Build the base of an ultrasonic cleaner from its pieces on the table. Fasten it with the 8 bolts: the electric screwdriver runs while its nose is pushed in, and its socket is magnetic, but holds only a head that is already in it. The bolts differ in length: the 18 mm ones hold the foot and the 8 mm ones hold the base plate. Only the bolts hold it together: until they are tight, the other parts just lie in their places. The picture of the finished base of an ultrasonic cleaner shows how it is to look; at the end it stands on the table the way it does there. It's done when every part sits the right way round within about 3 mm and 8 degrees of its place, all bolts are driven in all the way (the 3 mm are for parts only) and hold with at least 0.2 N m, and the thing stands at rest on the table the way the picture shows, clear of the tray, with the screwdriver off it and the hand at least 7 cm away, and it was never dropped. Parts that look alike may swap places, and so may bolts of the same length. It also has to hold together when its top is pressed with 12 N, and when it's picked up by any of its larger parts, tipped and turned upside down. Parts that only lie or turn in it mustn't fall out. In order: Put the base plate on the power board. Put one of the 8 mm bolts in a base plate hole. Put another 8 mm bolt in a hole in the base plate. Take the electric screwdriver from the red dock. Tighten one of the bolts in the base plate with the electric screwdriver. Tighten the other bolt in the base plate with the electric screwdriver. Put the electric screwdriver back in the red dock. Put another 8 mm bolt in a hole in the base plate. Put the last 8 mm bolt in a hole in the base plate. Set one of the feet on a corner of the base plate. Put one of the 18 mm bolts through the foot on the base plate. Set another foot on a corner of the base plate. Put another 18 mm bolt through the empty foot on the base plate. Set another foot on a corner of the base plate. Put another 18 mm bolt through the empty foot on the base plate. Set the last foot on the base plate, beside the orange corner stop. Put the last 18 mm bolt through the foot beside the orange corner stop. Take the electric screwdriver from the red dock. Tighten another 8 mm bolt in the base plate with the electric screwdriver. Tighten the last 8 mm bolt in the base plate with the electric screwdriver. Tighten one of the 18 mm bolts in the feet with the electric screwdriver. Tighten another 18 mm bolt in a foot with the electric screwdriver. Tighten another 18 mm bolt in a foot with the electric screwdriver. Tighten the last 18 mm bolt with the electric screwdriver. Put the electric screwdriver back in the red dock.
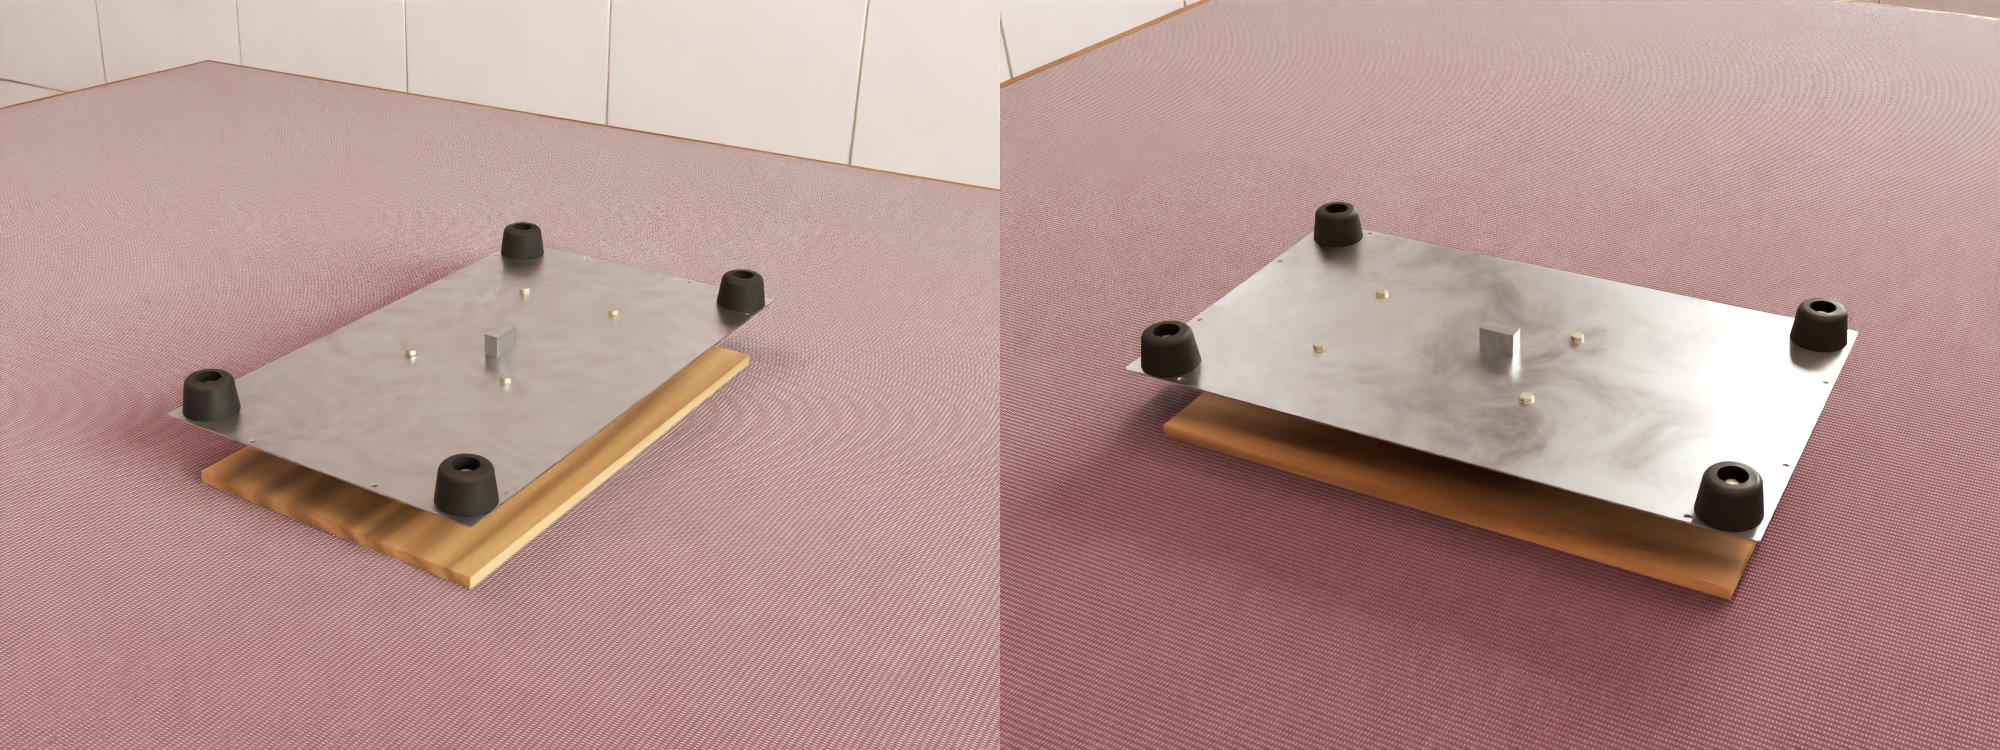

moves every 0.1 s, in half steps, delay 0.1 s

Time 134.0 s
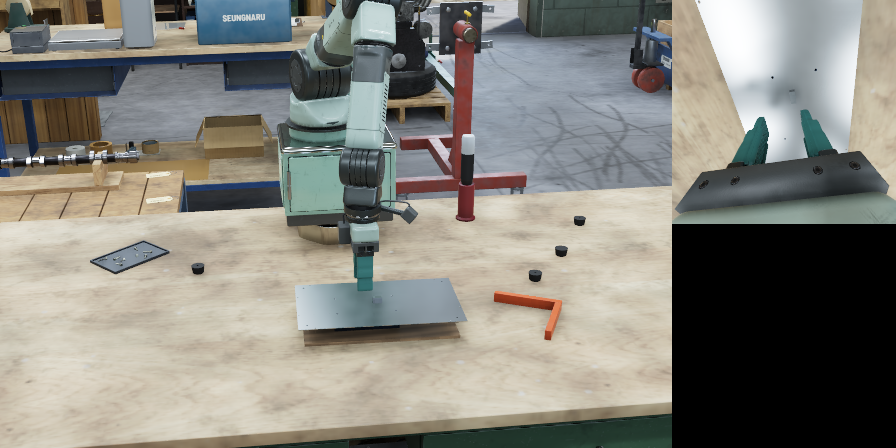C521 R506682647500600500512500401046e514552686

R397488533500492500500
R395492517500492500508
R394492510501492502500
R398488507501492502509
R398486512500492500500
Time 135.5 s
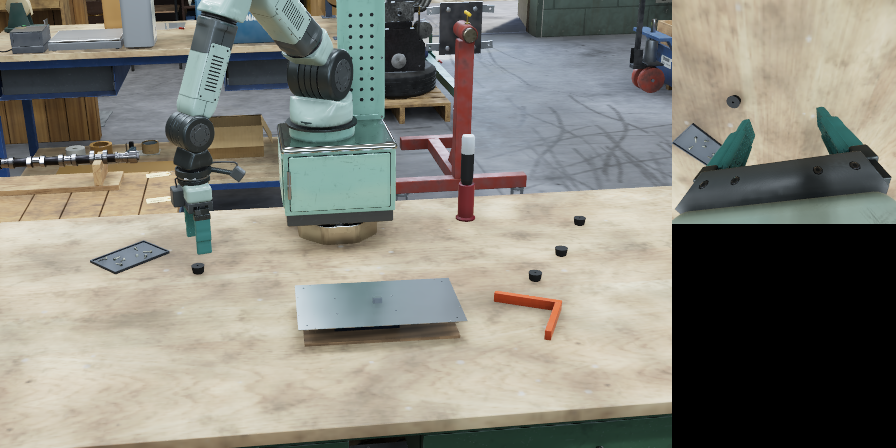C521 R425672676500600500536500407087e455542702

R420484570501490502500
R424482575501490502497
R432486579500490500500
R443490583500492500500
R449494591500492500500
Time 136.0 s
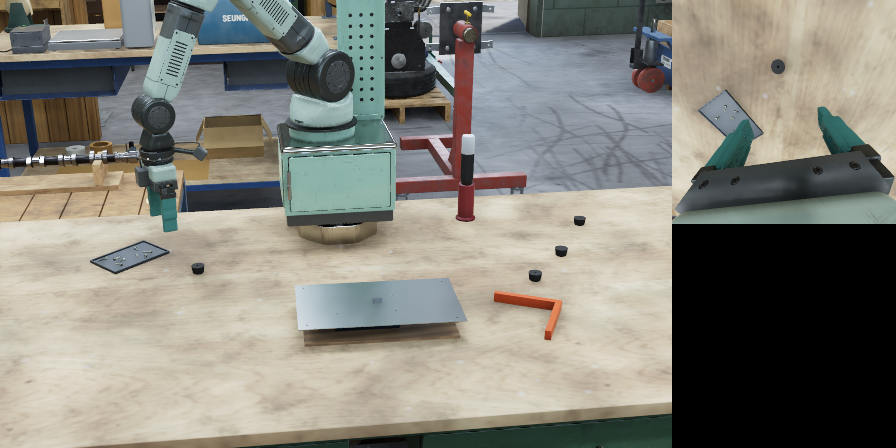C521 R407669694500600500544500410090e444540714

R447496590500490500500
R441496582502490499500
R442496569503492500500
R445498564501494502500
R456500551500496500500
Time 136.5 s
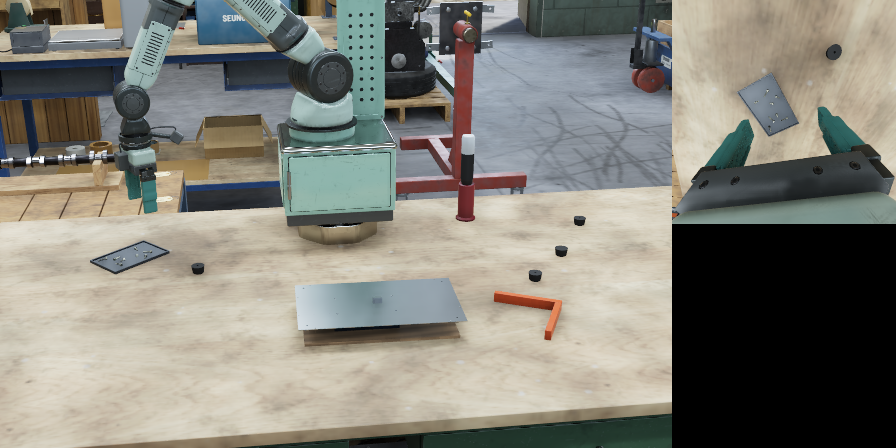C521 R392668717500600500551500414090e435540729

R471498532500496500500
R488498517
hold
R498500501
hold
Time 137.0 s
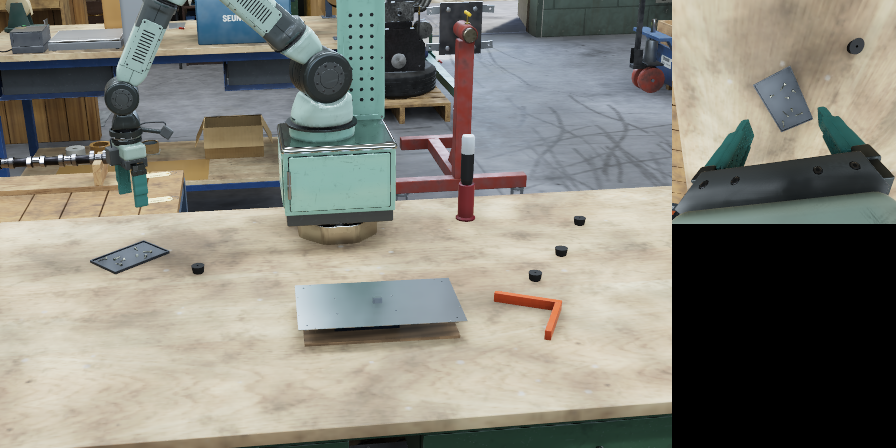C521 R387667723500600500553500415090e431541734

hold
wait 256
R498506497500498500465
R493516490500494500500
R490534483500490500460
R489556478500488500460
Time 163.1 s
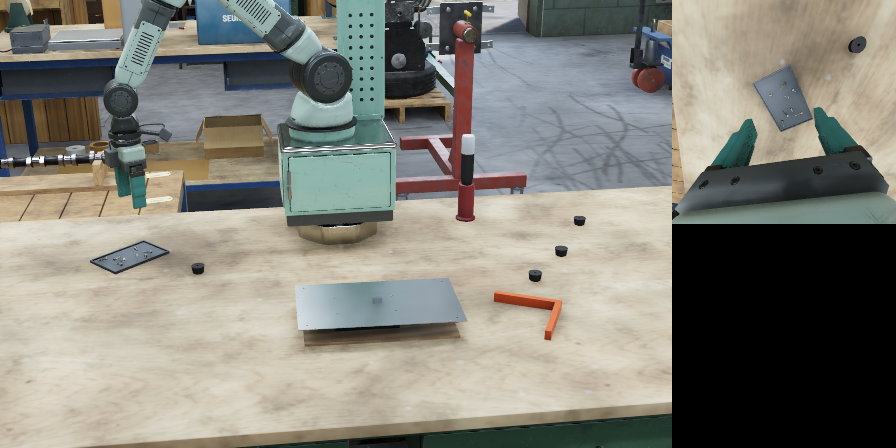C521 R386670721500600500556500417066e428544733

R488570481500490500471
R489576486500490500500
R493570490500492500500
R494560492498494501500
R495542494
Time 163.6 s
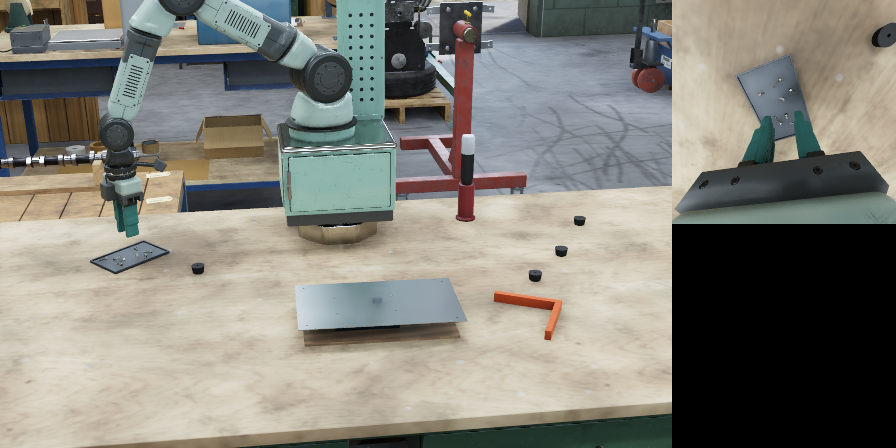C521 R383687718501600500563500422030e420556729

R498528497500498500500
R499516498
hold
hold
hold
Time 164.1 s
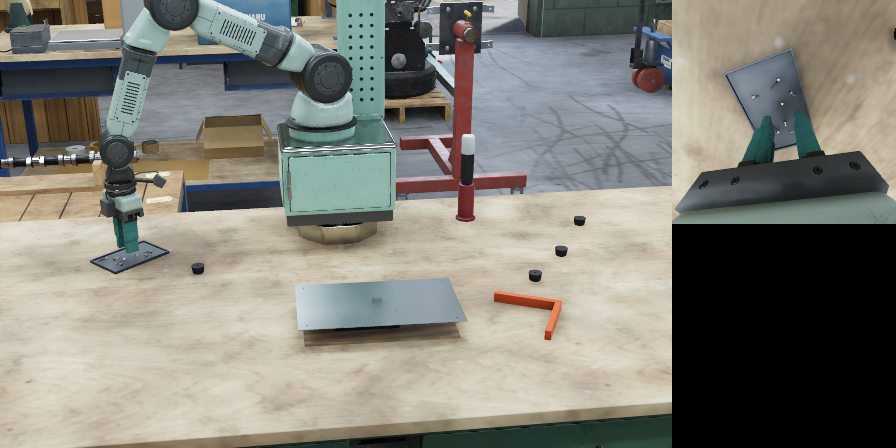C521 R383694717500600500564500423030e416562728

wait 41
R500502500500500500481
R500514500500502500500
R497524500500506500500
R497520500
R500512500
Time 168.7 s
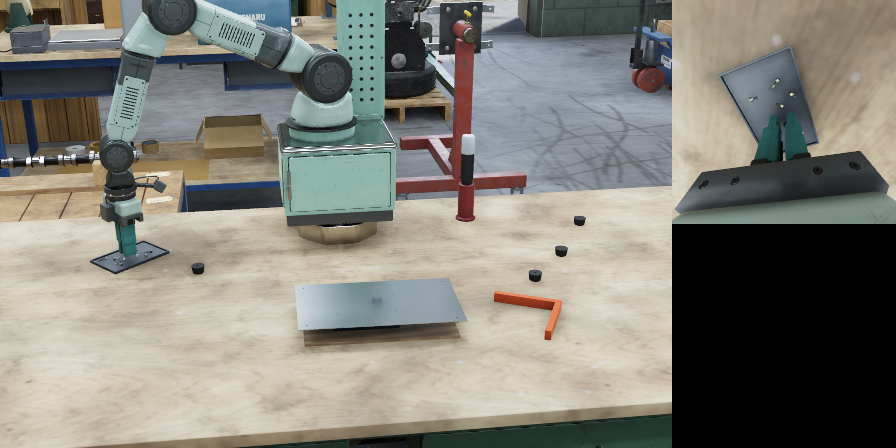C521 R382698717500600500562500422011e415565727

hold
hold
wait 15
R500502500
R500506500
R500508500
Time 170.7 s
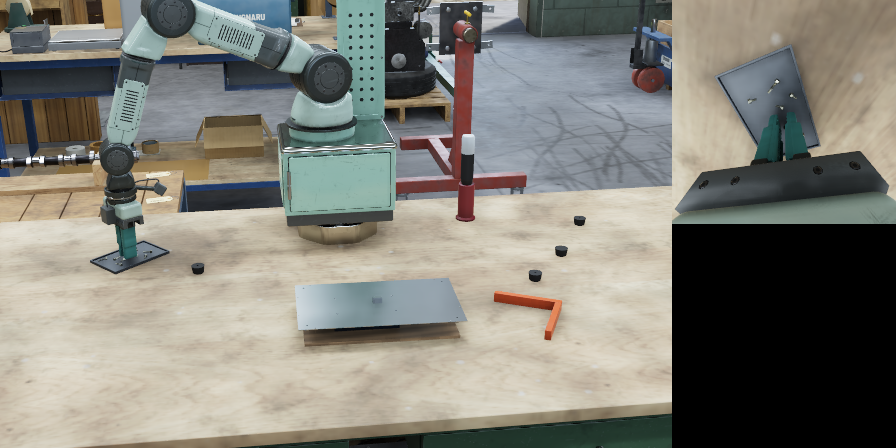C521 R382699717500600500562500422011e415566727

R500508500
R500508500
R500508500
R500506500
hold
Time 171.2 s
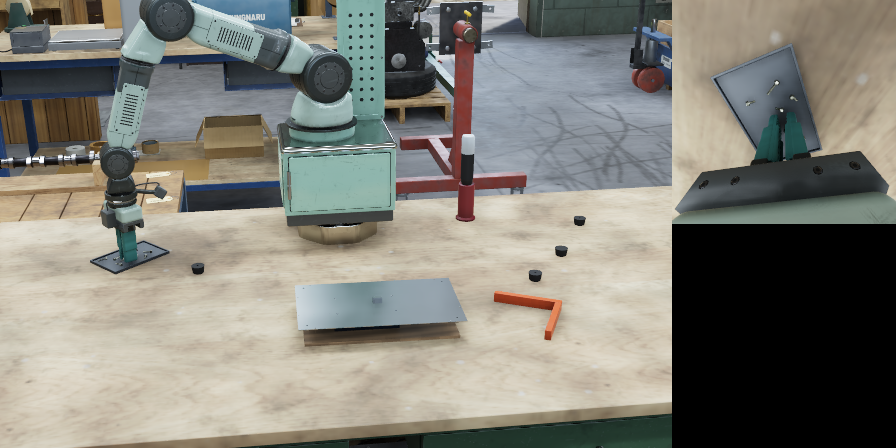C521 R382701717500600500562500422011e414567727

hold
R500502500
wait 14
R500500500
hold
R500498500
hold
R500500500500500500497
R500500500
hold
R500500500500500500497
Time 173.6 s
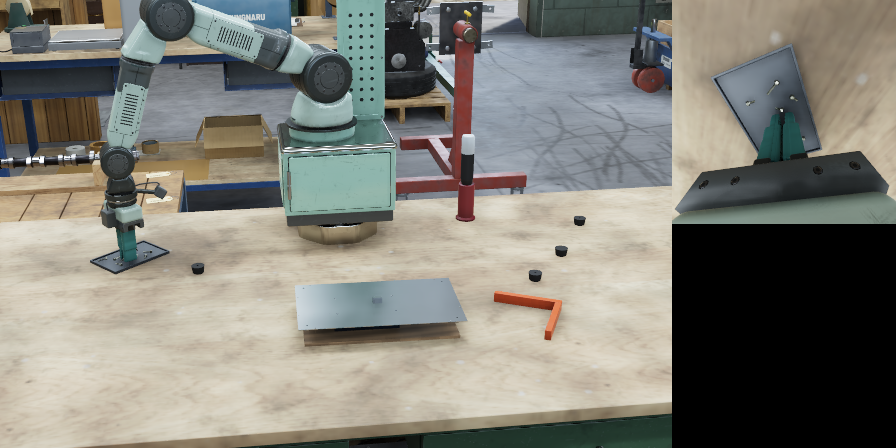C521 R382700717500600500562500422007e414567727

R500500500
hold
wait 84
R500492500
R500474500
R511454494503502498500
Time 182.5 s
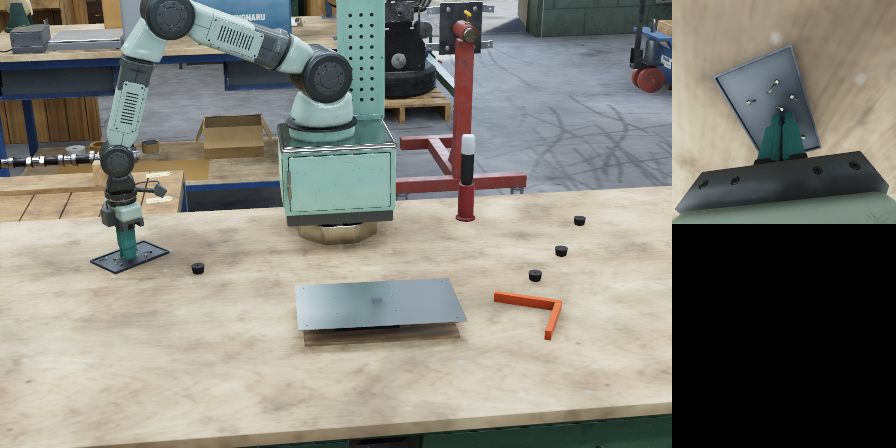C521 R382698717500600500562500422006e415565727

R537442479507506490500
R560440467511512484500
R573442457514514482500
R579452455516514478500
R584460449515514476500
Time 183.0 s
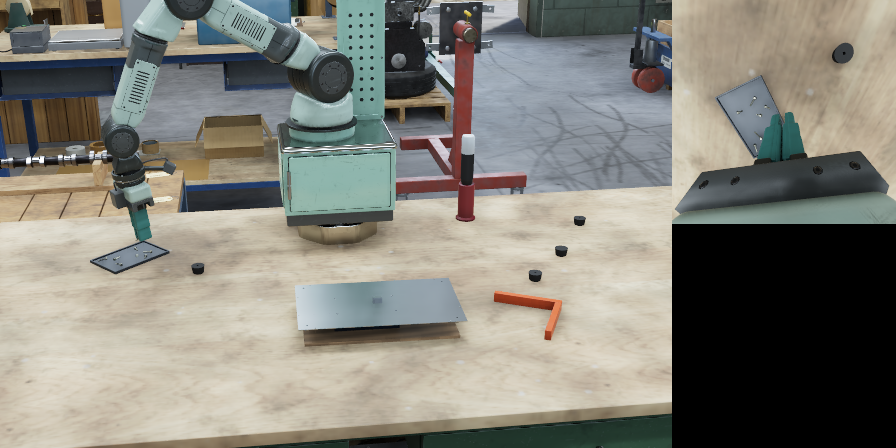C521 R396684709512599508555500417006e425555719

R584466442513516478500
R575472433513514478500
R572476423512514476500e521510464
R570480420510514477500
R569482418510514477500
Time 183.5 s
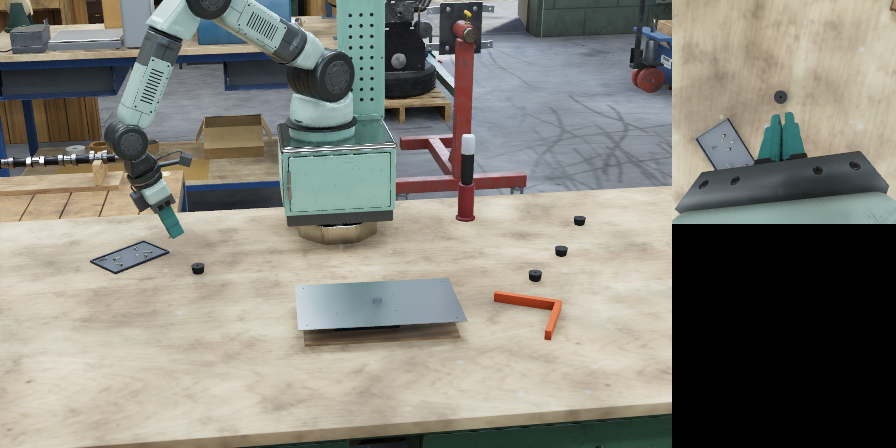C521 R419675689537592517542500409006e435554706

R571486419509514476500
R573486425508516474500
R577482429510518473500
R581482431508518471500
R585488436508516471500
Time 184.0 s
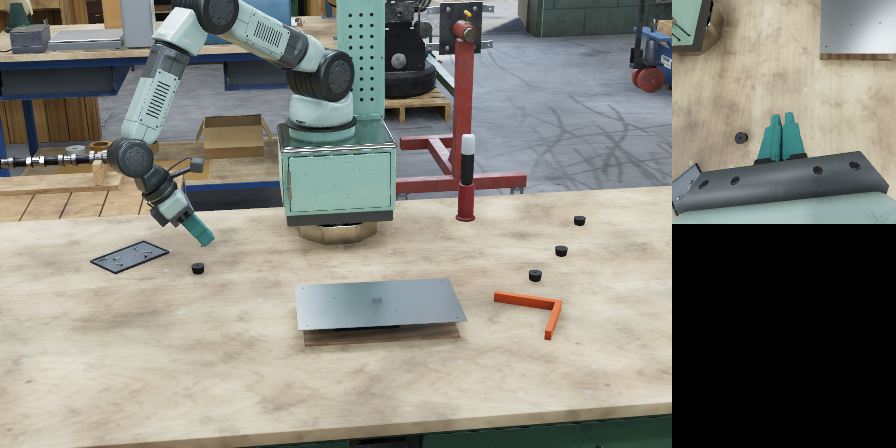C521 R437671670558580518529500404006e438560698

R585494446507516472500
R588502454506518471500
R590506460504518469500
R596508468503518470500
R598508476503518470500
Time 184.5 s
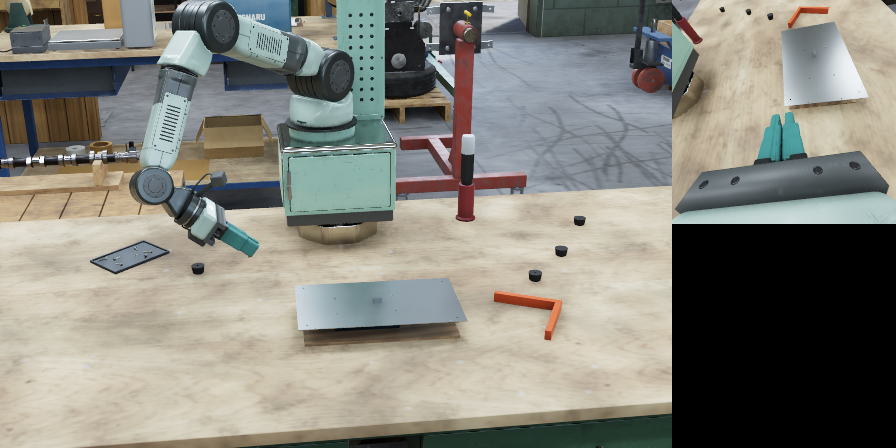C521 R465671655581557510512500401006e438570691

R598512491501516472500
R599518495501516472500
R596526490501518472500
R585532486501516474500
R569538488499512478500
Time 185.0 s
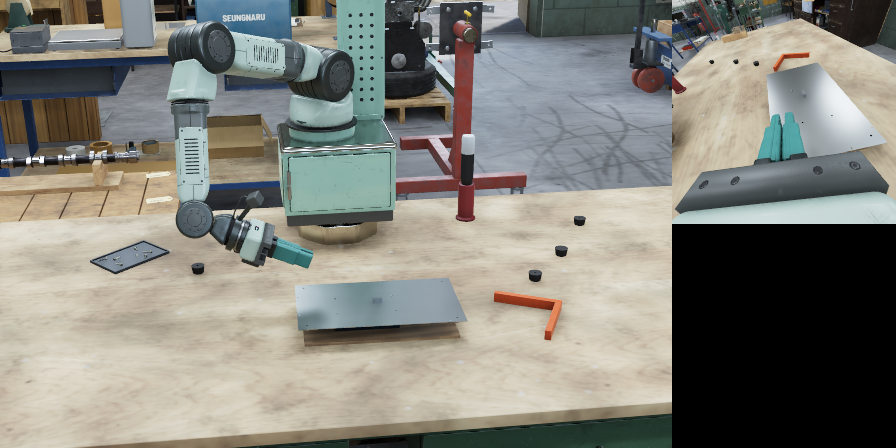C521 R491676652594533497497500400006e435582688

R547538492498510487500
R525536496498506494500
R506526498
R500514500
hold
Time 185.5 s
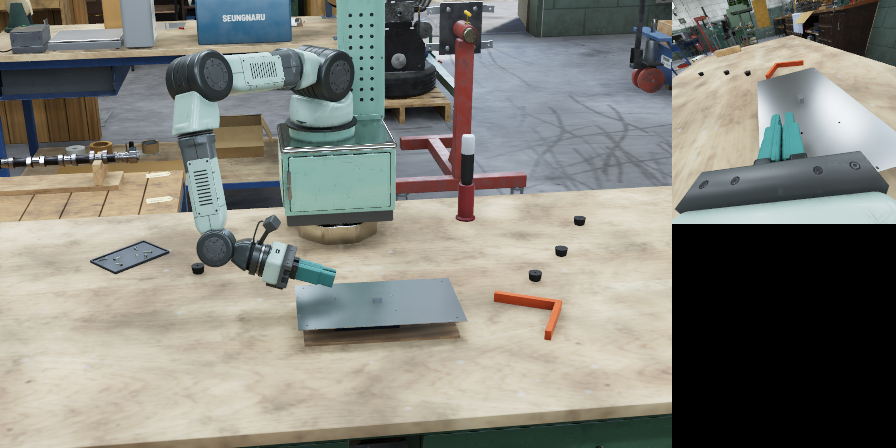C521 R497684651596527493492500400006e434592686

R500500500
hold
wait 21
R503502490502500499500
R506506475
R508506471
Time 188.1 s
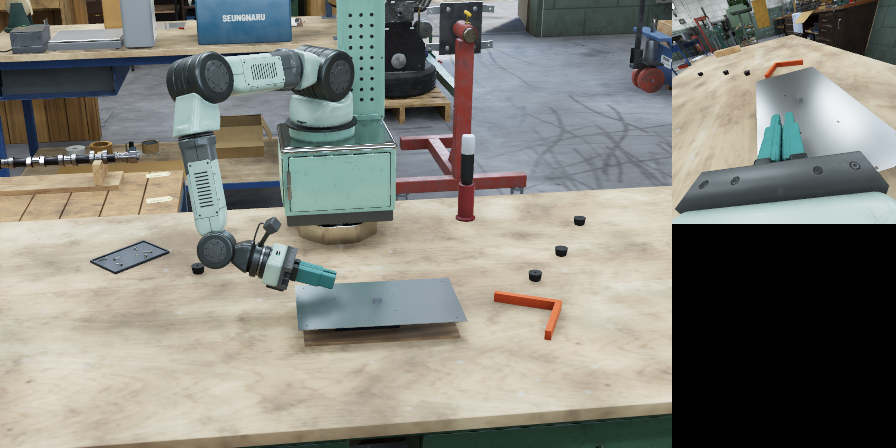C521 R498685648596527493492500400006e435594685

R506504478
R503504488
R502506493
R500506497
hold
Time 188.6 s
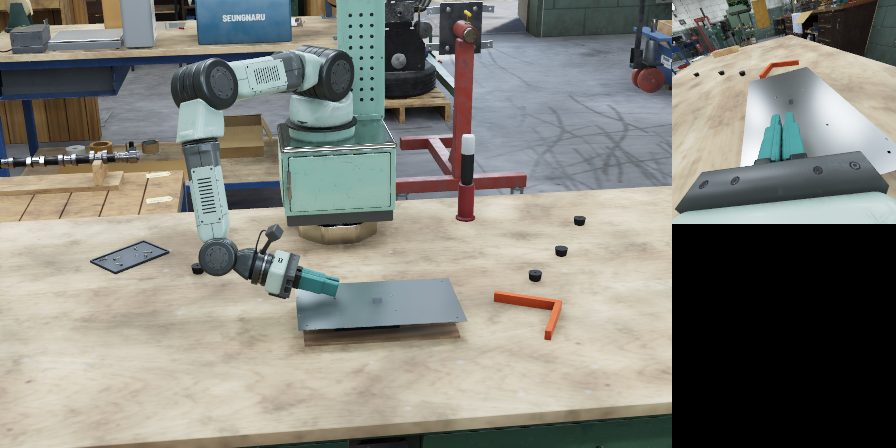C521 R499686645596527493492500400006e437596683

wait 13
R501500502
R501502502497498500500
hold
R500502500
R500504500
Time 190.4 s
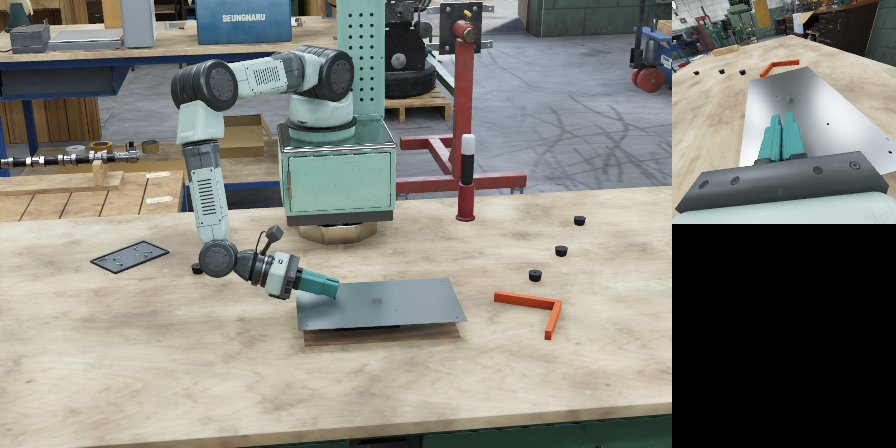C521 R499686645596527493493499400006e437596683

R500506500
R500506500
hold
R500502500
R500502500
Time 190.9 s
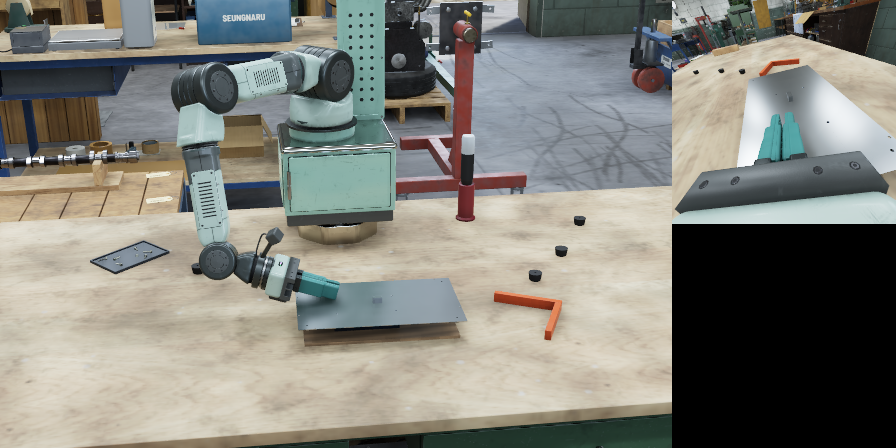C521 R499688645596527493493499400006e437598683

R500502500
R500502500
hold
R500502500
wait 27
R500500500500500500518
hold
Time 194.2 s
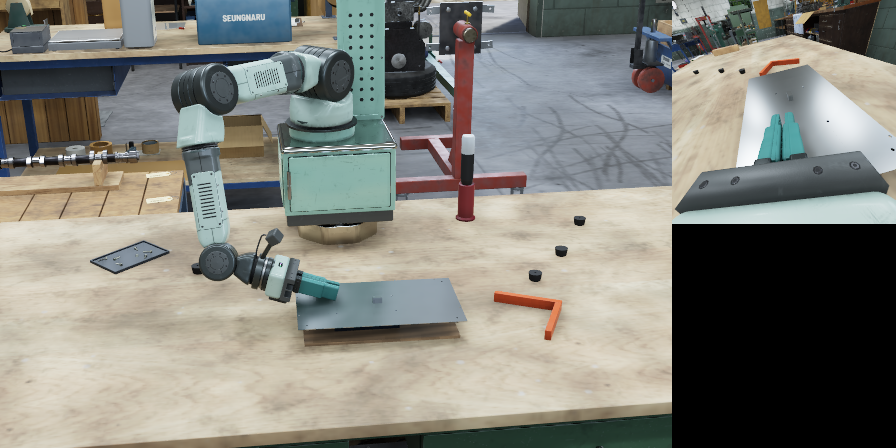C521 R499688645596527493493499400006e437598683

hold
hold
hold
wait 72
R500496500
R500476503
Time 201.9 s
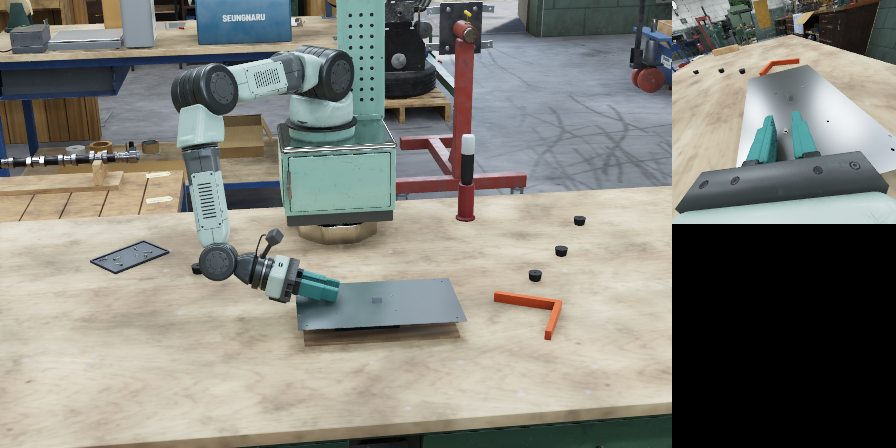C521 R499688645596527493493499400024e437598683

R493458508500496503500
R467452520500482510500
R440458533500468517505
R420466540497458522500
R411474542496452525500
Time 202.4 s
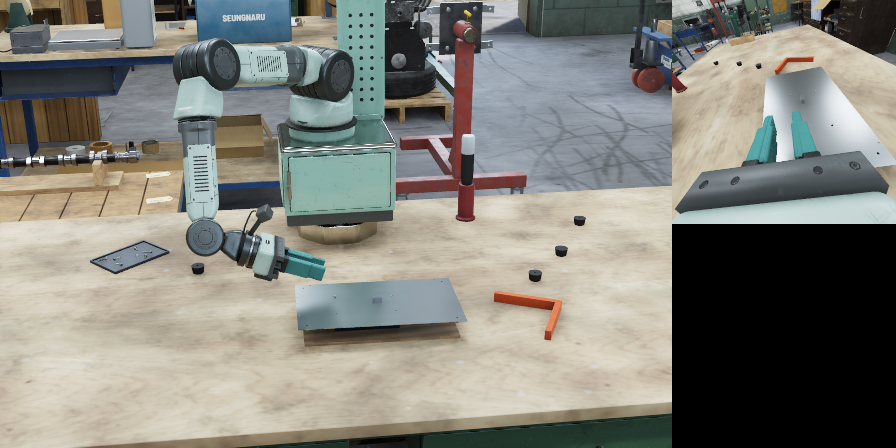C521 R488677652592537512514498401027e440583684

R404482532494452525500
R400488520492454523500
R399492519490454523500
R397496523488452524500
R400498530487450522500
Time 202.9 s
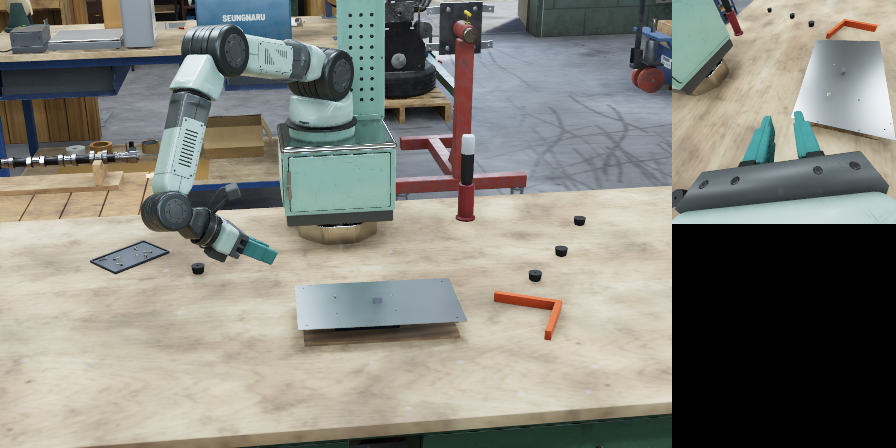C521 R461673659568559543555498416029e444578683

R402498539483448520500
R403498548480448520500
R404498552479450518504
R403502558478450517500
R404506562476448515500
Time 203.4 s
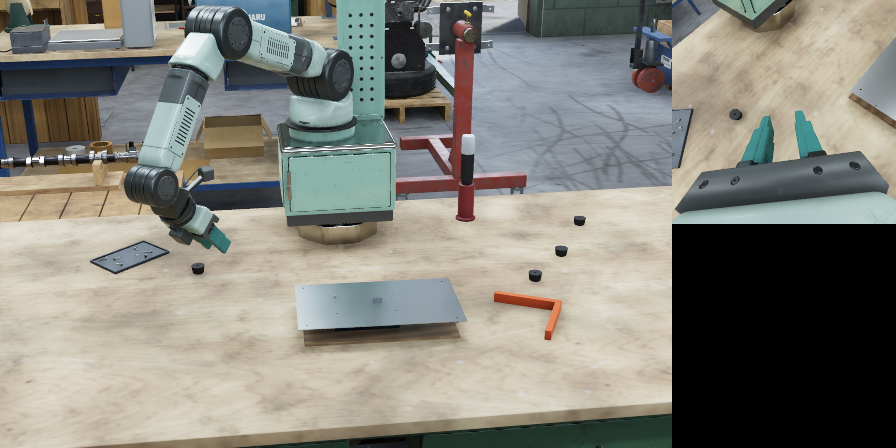C521 R435673672532578554587498451033e445567688

R413506561476450511497
R417506563474450509500
R426512568475452506500
R431516575474452505500
R436516578474452502500
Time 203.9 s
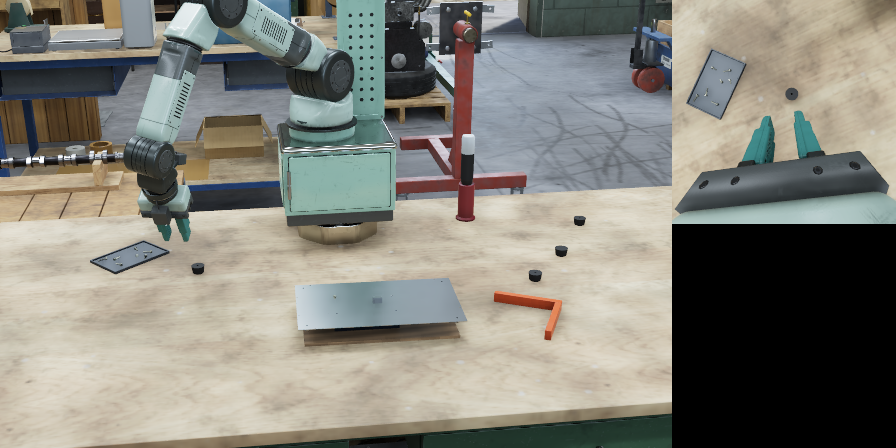C521 R413676691503591541600499495030e441554700

R445514577474456499500
R450518583476458498500
R455520584478458497500
R455522584478458494500
R449524581478458491500
